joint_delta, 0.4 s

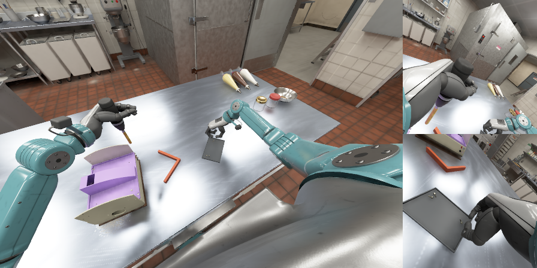R joints 32 36 -12 66 72 -73 -56, 507 -352 27, -11 8 -99, 67 74 -1, 3, tips 17 34 107, 18 59 108, 6 44 74. L joints 44 23 -39 107 48 -38 77, 543 -27 334, 3 -97 -24, -100 -1 -5, 0, tips 15 -43 122, 21 -47 125, 5 -40 122. Torso joints 319. Base. Head -31 49. Camera 131 -40 611, 56 -34 -75, -52 -86 0

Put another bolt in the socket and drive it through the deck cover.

R436511525600451558632501t500500500i500500500m500500500 L501500500502498496502500t512470483i496534476m500507495 B500500500 E501500
